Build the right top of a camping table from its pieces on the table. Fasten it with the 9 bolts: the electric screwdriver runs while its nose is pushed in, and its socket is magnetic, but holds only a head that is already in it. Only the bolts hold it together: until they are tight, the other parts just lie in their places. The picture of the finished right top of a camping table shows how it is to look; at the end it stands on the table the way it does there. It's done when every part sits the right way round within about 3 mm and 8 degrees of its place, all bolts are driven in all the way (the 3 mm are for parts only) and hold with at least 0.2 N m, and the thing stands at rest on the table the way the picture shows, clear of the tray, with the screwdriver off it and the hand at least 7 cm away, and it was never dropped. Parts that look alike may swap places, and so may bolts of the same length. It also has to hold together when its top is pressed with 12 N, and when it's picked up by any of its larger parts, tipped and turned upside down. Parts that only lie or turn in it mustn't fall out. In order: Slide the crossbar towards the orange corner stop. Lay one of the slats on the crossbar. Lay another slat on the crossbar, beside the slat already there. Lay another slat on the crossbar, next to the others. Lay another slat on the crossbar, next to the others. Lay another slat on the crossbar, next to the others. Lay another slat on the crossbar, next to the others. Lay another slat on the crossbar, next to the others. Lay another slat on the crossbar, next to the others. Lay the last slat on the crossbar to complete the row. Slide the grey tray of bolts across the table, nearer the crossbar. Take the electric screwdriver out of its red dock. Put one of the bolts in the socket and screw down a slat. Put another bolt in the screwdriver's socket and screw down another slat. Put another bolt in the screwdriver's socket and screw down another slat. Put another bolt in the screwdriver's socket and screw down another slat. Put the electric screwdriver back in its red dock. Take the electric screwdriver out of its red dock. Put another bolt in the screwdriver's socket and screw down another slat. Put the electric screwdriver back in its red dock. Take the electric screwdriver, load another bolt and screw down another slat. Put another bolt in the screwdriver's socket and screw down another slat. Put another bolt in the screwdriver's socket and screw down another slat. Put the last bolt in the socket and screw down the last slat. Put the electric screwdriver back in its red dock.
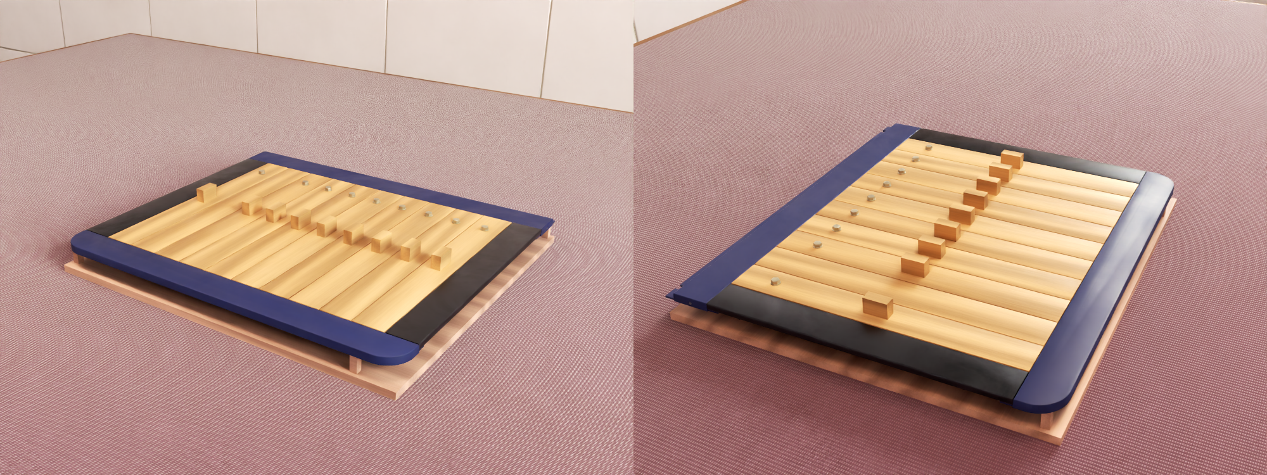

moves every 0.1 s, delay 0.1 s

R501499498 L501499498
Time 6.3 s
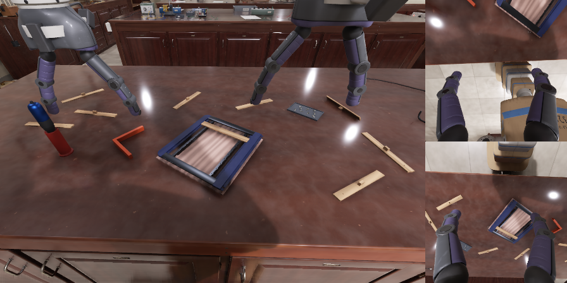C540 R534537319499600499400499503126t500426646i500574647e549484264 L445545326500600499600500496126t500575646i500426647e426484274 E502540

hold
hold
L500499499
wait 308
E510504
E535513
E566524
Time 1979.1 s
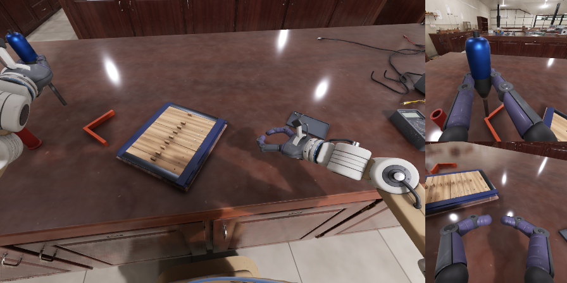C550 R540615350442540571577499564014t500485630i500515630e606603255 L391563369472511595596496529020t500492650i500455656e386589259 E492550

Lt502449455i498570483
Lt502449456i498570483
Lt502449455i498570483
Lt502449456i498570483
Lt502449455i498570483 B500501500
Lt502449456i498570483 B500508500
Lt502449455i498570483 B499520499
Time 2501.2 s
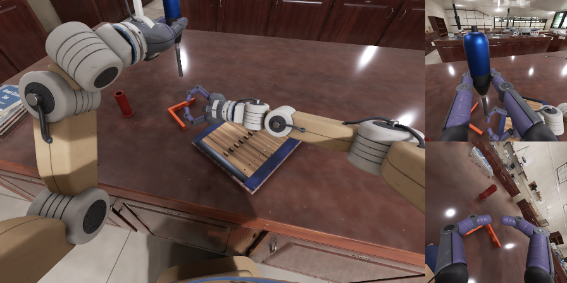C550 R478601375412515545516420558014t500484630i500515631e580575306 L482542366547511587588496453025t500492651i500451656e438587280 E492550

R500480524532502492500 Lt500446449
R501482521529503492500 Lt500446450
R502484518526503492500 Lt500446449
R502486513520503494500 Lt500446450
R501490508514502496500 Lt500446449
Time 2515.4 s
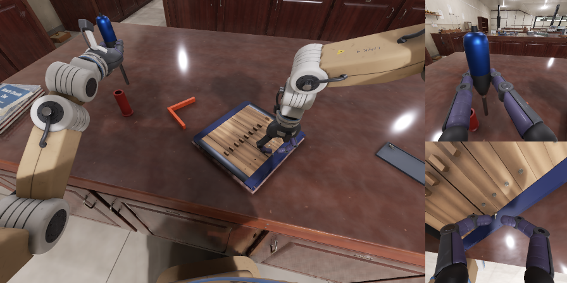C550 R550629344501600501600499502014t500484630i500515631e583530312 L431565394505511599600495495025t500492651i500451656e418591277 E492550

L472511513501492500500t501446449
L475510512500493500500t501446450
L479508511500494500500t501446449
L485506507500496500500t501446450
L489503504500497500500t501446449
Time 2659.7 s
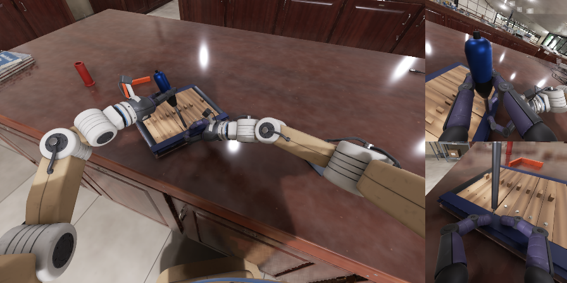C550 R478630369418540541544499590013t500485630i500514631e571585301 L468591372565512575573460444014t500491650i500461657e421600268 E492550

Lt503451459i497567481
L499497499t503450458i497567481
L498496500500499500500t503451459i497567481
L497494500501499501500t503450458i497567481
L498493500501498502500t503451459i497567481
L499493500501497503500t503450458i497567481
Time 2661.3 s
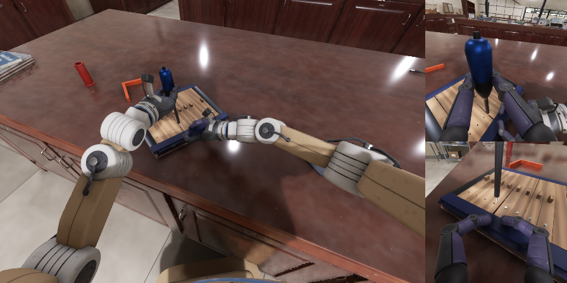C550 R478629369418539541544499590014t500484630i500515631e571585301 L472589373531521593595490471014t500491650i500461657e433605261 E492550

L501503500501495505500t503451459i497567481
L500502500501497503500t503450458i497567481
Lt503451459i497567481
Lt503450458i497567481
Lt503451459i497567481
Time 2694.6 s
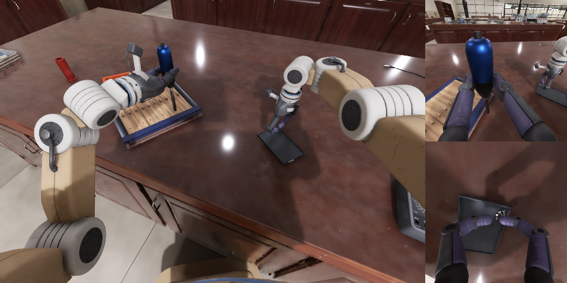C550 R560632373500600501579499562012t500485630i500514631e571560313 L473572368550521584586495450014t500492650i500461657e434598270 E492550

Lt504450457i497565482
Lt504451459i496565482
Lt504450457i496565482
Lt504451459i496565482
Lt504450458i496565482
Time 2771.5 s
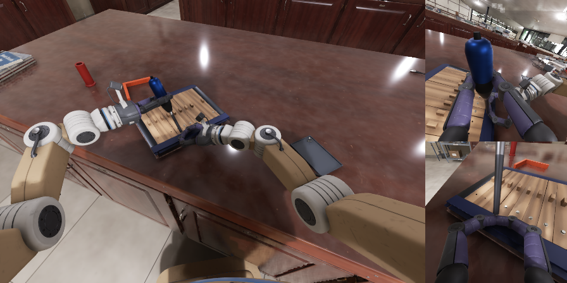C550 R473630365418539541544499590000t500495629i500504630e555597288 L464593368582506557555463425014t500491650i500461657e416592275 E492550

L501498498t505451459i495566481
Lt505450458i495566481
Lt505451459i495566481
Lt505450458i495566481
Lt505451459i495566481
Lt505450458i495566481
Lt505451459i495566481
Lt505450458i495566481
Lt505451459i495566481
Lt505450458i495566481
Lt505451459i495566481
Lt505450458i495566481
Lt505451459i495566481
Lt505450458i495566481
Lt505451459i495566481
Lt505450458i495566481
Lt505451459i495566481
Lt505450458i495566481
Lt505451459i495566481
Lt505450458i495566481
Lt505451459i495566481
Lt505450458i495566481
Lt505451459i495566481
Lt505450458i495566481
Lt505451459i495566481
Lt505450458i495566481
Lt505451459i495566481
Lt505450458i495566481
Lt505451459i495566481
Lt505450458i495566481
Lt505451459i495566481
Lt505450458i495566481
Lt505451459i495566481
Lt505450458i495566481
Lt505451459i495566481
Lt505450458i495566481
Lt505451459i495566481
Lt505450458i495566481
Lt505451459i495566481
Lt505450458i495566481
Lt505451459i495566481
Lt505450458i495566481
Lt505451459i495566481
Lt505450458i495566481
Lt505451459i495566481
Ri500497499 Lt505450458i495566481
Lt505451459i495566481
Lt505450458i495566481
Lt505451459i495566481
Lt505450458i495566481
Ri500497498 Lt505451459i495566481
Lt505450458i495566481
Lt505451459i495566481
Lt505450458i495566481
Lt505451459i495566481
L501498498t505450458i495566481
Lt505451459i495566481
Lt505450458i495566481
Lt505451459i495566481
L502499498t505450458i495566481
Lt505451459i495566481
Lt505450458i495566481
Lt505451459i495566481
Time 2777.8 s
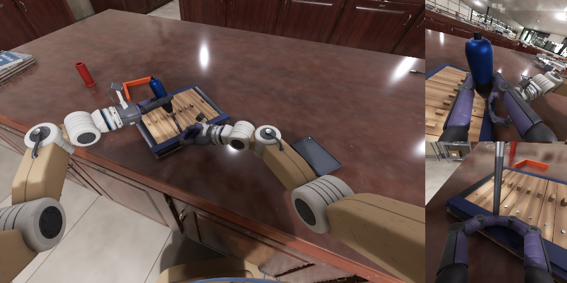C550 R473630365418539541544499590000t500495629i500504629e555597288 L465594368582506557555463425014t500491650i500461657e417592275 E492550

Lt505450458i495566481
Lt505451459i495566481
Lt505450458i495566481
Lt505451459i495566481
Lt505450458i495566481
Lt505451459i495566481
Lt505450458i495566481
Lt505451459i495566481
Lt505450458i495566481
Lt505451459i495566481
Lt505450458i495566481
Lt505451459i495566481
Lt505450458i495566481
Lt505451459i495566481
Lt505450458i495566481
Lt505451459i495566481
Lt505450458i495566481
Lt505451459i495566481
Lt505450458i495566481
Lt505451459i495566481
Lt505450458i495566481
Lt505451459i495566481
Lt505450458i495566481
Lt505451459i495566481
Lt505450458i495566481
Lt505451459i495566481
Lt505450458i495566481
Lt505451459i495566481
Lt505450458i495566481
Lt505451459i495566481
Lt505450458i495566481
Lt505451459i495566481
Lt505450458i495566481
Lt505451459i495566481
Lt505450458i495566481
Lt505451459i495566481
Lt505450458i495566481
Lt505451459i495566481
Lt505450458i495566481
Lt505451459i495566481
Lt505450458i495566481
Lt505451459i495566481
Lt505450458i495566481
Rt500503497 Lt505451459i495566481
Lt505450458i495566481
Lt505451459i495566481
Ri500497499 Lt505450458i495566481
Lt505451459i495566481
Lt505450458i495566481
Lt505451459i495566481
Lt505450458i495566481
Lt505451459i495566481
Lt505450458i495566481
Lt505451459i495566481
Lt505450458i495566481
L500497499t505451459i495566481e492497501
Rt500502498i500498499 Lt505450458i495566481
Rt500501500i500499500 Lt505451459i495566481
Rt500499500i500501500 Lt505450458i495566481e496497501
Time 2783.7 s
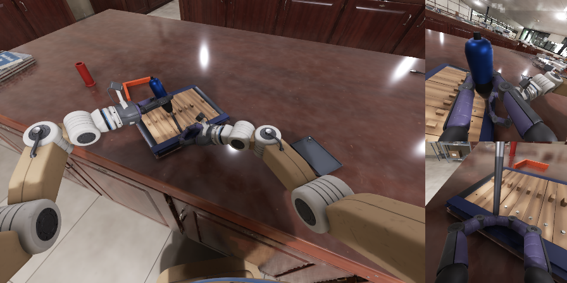C550 R473630365418539541544499590000t500495629i500504630e555597288 L464594368582506557555463425014t500491650i500461657e415592275 E492550

Rt500496500i500504500 L501498498t505451459i495566481
Rt500494500i500507500 Lt505450458i495566481
Rt500491500i500511500 Lt505451459i495566481
Ri500508501 Lt505450458i495566481
Rt500496501i500504501 Lt505451459i495566481
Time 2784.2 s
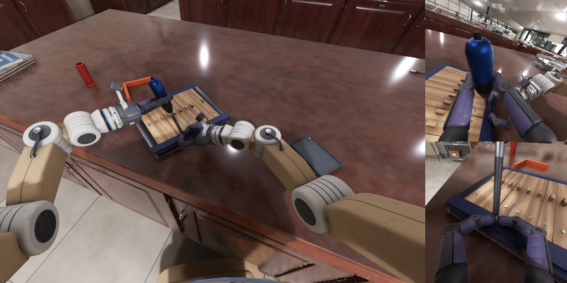C550 R473630365418539541544499590009t500487629i500512630e555597288 L464594368582506557555463425014t500491650i500461657e414592274 E492550

Lt505450458i495566481
Lt505451459i495566481
Lt505450458i495566481
L500496499t505451459i495566481
L498495500t505450458i495566481
L497494500t505451459i495566481
L498494500500498501500t505450458i495566481
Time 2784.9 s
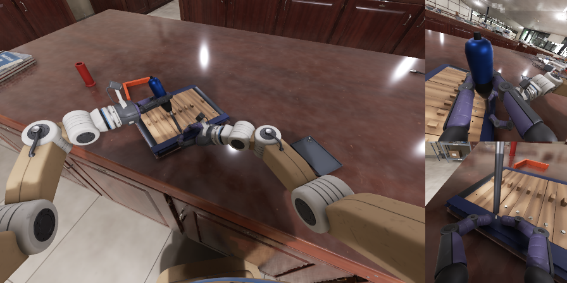C550 R473630365418539541544499590014t500484630i500515630e555597288 L464593368582506557555463425014t500491650i500461657e414592275 E492550

L499493499500496503500t505451459i495566481
R501497499 L500492499501494504500t505450458i495566481
L501492499501491505500t505451459i495566481
R501497499 L503494498501489506500t505450458i495566481
R501497499 L505495497501487506500t505451459i495566481
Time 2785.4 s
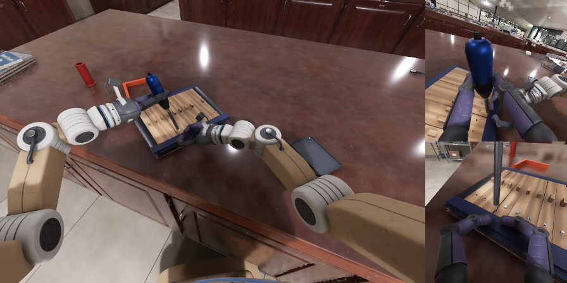C550 R473630366418539541544499590014t500484630i500515630e555597288 L463591368573511567567468433014t500491650i500461657e417597270 E492550

L506496497501487507500t505450458i495566481
L507497498501487507500t505451459i495566481
L506497499501486507500t505450458i495566481
L506498499501486508500t505451459i495566481
L506498500502486508500t505450458i495566481
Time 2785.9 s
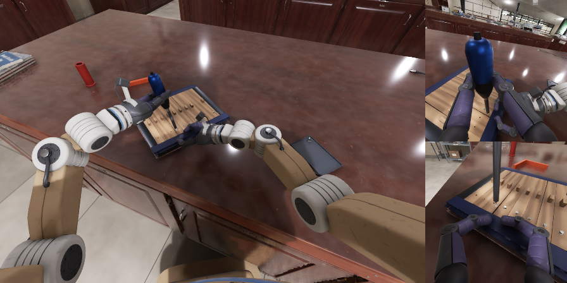C550 R473630366418539541544499590014t500484630i500515630e555597288 L465590368553519583585479451014t500491650i500461657e428604261 E492550

L506498500502487507500t505451459i495566481
L506499500501487507500t505450458i495566481
L505500501501487507500t505451459i495566481
L504501502501488506500t505450458i495566481e507501497
L502501502501491505500t505451459i495566481
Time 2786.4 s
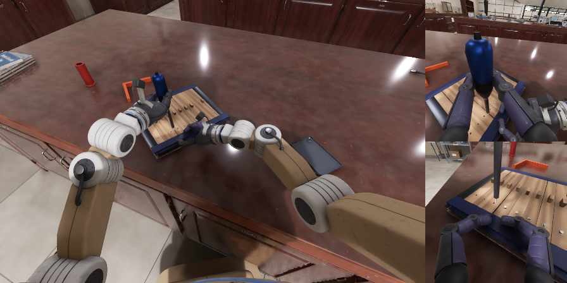C550 R473629366418539541544499590014t500484630i500515630e554597288 L467590369533522592594489469014t500491650i500461657e436607256 E492550

L500501501500493504500t505450458i495566481e497499504
L500501500500496503500t505451459i495566481
L499500500500498502500t505450458i495566481
Lt505451459i495566481
Lt505450458i495566481
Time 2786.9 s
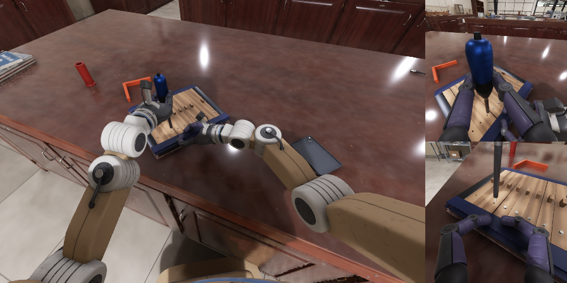C550 R473629366418539541544499590014t500484630i500515630e554597288 L467592370524523594597494477014t500491650i500461657e436607256 E492550

Lt505451459i495566481
Lt505450458i495566481
Lt505451459i495566481
Lt505450458i495566481e494498503
Lt505451459i495566481e481497508
Lt505450458i495566481e469494512
Lt505451459i495566481e465492514
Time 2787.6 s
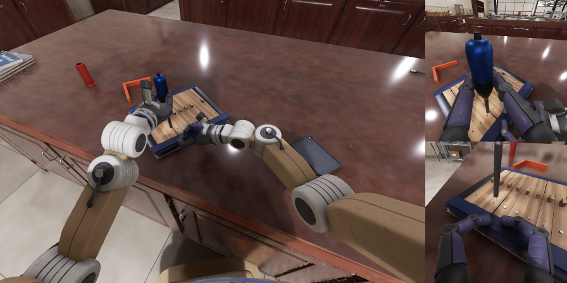C550 R473629366418539541544499590014t500484630i500515630e554597288 L467592370523523594597494477014t500491650i500461657e429606259 E492550

L500498499t505450458i495566481e466488515
Lt505451459i495566481e475490512
Lt505450458i495566481
Lt505451459i495566481
Lt505450458i495566481
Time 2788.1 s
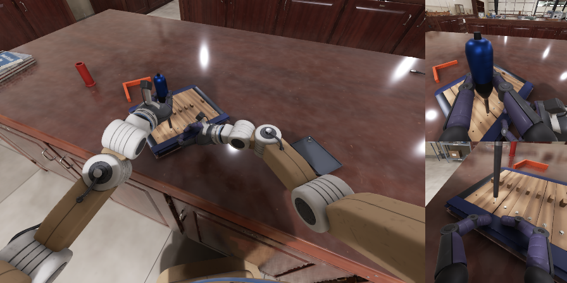C550 R473629366418539541544499590014t500484630i500515630e554597288 L467592370523523594597494477014t500491650i500461657e419603263 E492550

Lt505451459i495566481
Lt505450458i495566481
Lt505451459i495566481
Lt505450458i495566481
Lt505451459i495566481
Lt505450458i495566481
Lt505451459i495566481
Lt505450458i495566481
Lt505451459i495566481
Lt505450458i495566481
Lt505451459i495566481
Lt505450458i495566481
Lt505451459i495566481
Lt505450458i495566481
Lt505451459i495566481
Lt505450458i495566481
Lt505451459i495566481
Lt505450458i495566481
Lt505451459i495566481
Lt505450458i495566481
Lt505451459i495566481
Lt505450458i495566481
Lt505451459i495566481
Lt505450458i495566481
Lt505451459i495566481
Lt505450458i495566481
Lt505451459i495566481
Lt505450458i495566481
Lt505451459i495566481
Lt505450458i495566481
Lt505451459i495566481
Lt505450458i495566481
Lt505451459i495566481
Lt505450458i495566481
Lt505451459i495566481
Lt505450458i495566481
L499498498t505451459i495566481
L498498497t505450458i495566481
L498499497t505451459i495566481
L499500497t505450458i495566481
L499501498t505451459i495566481
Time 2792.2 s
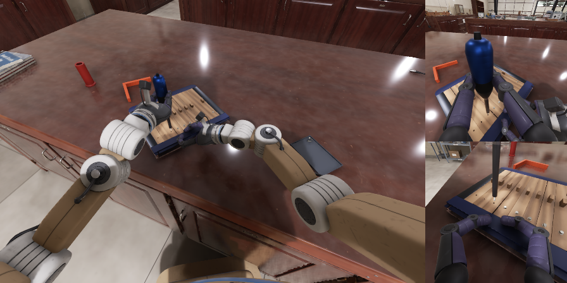C550 R473629366418539541544499590014t500484630i500515630e554597288 L466592369524523594597494477014t500491650i500461657e418603262 E492550

L500502498t505450458i495566481
L500502499t505451459i495566481
L500502499t505450458i495566481
L500501499t505451459i495566481
L501500499t505450458i495566481
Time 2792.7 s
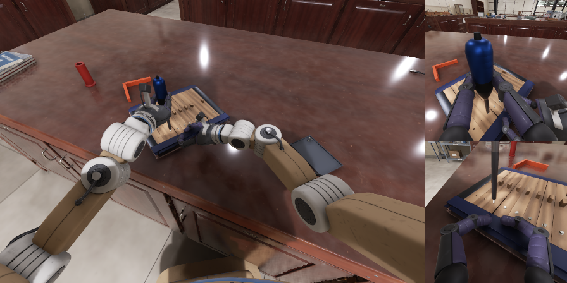C550 R473629366418539541544499590014t500484630i500515630e554597288 L466594369524523594597494477014t500491650i500461657e418604261 E492550

L501500499t505451459i495566481
Lt505450458i495566481
L501499499t505451459i495566481
Lt505450458i495566481
L501499499t505451459i495566481
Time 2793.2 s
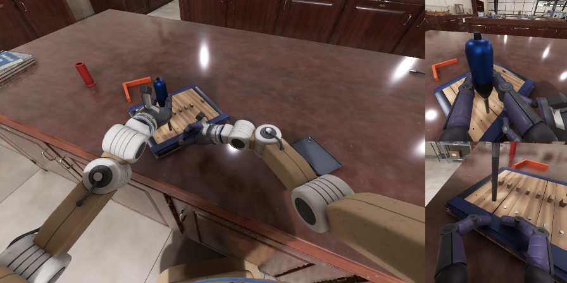C550 R473629366418539541544499590014t500484630i500515630e554597288 L466595369524523594597494477014t500491650i500461657e418604261 E492550

Lt505450458i495566481
L501499499t505451459i495566481
L501499499t505450458i495566481
L500500499t505451459i495566481
Lt505450458i495566481
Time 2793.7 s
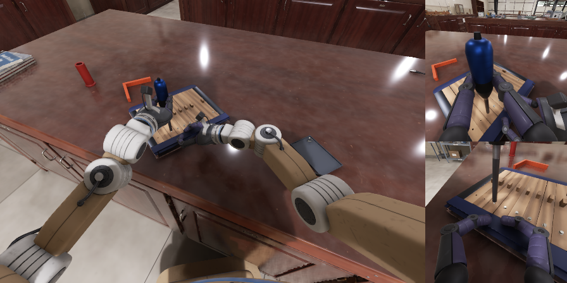C550 R473629366418539541544499590014t500484630i500515630e554597288 L466595370524523594597494477014t500491650i500461657e419604261 E492550

Lt505451459i495566481
Lt505450458i495566481
Lt505451459i495566481
Lt505450458i495566481
Lt505451459i495566481
Lt505450458i495566481
Lt505451459i495566481
Lt505450458i495566481
Lt505451459i495566481
Lt505450458i495566481
Lt505451459i495566481
L501500498t505450458i495566481
L501503498t505451459i495566481
L500504499t505450458i495566481
L500505499t505451459i495566481
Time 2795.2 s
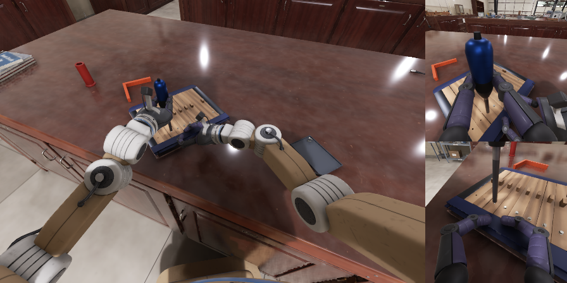C550 R473629366418539541544499590014t500484630i500515630e554597288 L466596370524522595597494477014t500491650i500461657e419604261 E492550

L500504499t505450458i495566481
L500504499t505451459i495566481
L500504499t505450458i495566481
Lt505451459i495566481
Lt505450458i495566481
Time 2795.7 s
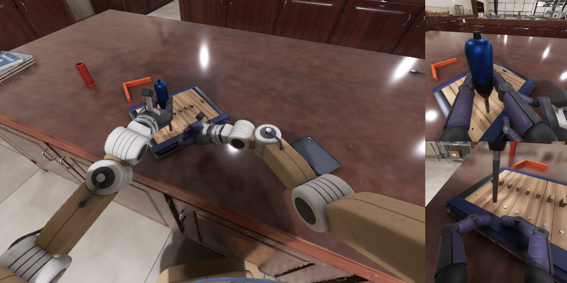C550 R473629366418539541544499590014t500484630i500515630e554597289 L466597370524522595597494477014t500491650i500461657e419604261 E492550

Lt505451459i495566481
Lt505450458i495566481
L500504499t505451459i495566481
Lt505450458i495566481
Lt505451459i495566481
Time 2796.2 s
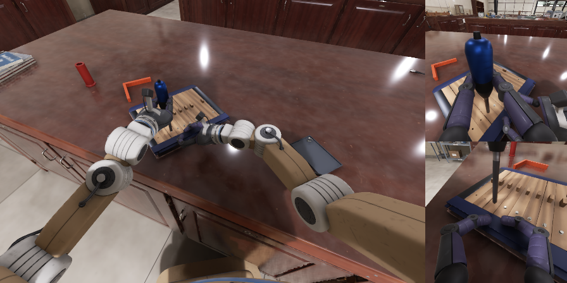C550 R473629366418539541544499590014t500484630i500515630e554597289 L466597370524522595597494477014t500491650i500461657e419604261 E492550

Lt505450458i495566481
Lt505451459i495566481
L500504498t505450458i495566481
Lt505451459i495566481
Lt505450458i495566481
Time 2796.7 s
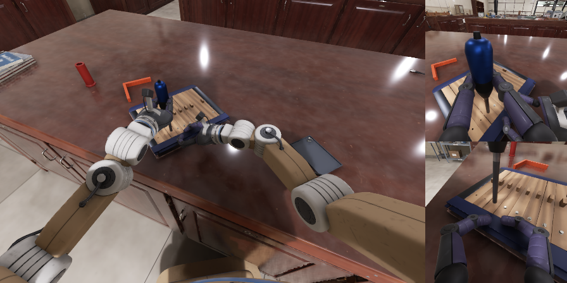C550 R473629366418539541544499590014t500484630i500515630e554597289 L466597370524522595597494477014t500491650i500461657e419604261 E492550

Lt505451459i495566481
Lt505450458i495566481
Lt505451459i495566481
Lt505450458i495566481
Lt505451459i495566481
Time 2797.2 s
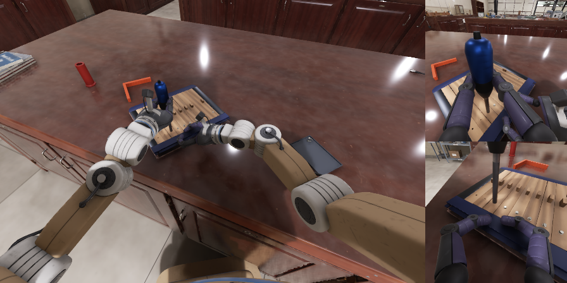C550 R473629366418539541544499590014t500484630i500515630e554597289 L466597370524522595597494477014t500491650i500461657e419604261 E492550

Lt505450458i495566481
Lt505451459i495566481
Lt505450458i495566481
L500504499500501500500t505451459i495566481
Lt505450458i495566481
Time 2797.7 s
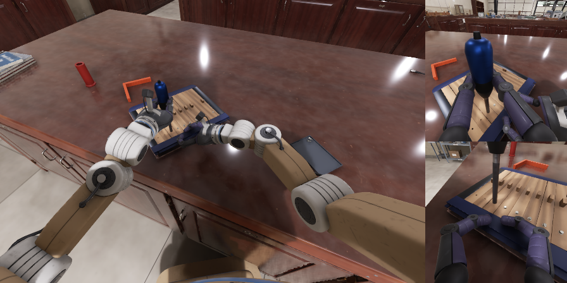C550 R473629366418539541544499590014t500484630i500515630e554597289 L466597370524522595597494477014t500491650i500461657e418604261 E492550

L500503498t505451459i495566481
L500503498499500500500t505450458i495566481
Lt505451459i495566481
Lt505450458i495566481
Lt505451459i495566481
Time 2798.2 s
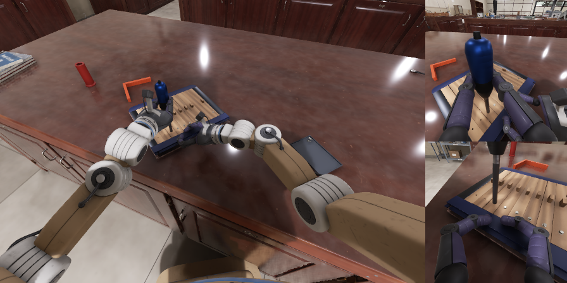C550 R473629366418539541544499590014t500484630i500515630e554597289 L466597370524522594597495476014t500491650i500461657e418604261 E492550

L500503499t505450458i495566481
L500504499t505451459i495566481
Lt505450457i495565481
Lt505449458i495564481
Lt505449457i495564482
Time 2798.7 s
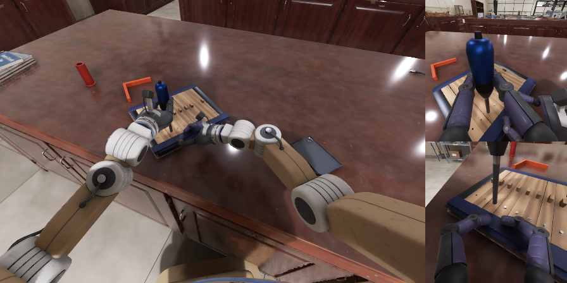C550 R473629366418539541544499590014t500484630i500515630e554597289 L466598370524522595597495477013t500492650i500463657e419604261 E492550

Lt505450458i495564482
Lt505449457i495564482
Lt505450458i495564482
Lt505450457i495564482
Lt505450458i495564482
Lt505450457i495564482
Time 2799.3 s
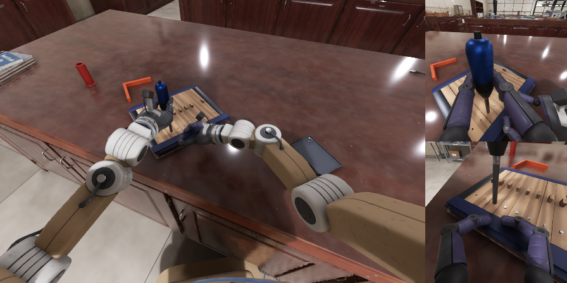C550 R473629366418539541544499590014t500484630i500515630e554597289 L466598370524522594597495476013t500492650i500462657e418604261 E492550

Lt505450458i495564482
Lt505450457i495564482
Lt505450458i495564482
Lt505450457i495564482
Lt505450458i495564483
Lt505450457i495564483
Lt505450458i495564483
Lt505450457i495565483
Lt505451458i495565482
Lt505450457i495565482
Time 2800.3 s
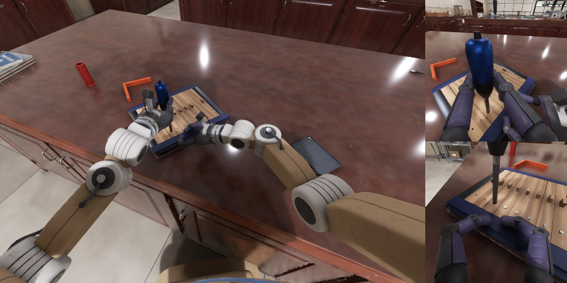C550 R473629366418539541544499590014t500484630i500515630e554597289 L466598370524522594597495476014t500491650i500461657e418604261 E492550

Lt505451458i495565482
Lt505450457i495565482
Lt505451459i495565482
Lt505450457i495565482
Lt505451459i495565482
L500501498t505450457i495565482
L500498498t505451458i495565482
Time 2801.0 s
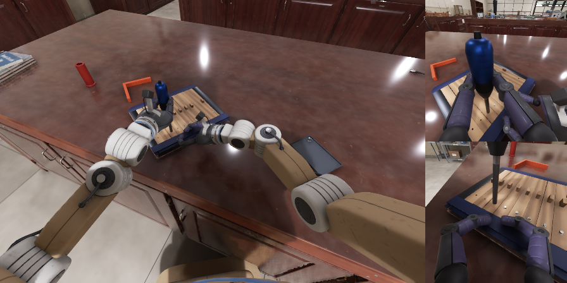C550 R473629366418539541544499590014t500484630i500515630e554597289 L466598370524522594597495476014t500491650i500461657e418604261 E492550

L499495499t505450457i495565482
L499493499t505451459i495565482
R501497498 L500491499t505450457i495565482
R501495498 L500488499t505451458i495565482
R500494498 L501489498t505450457i495565482
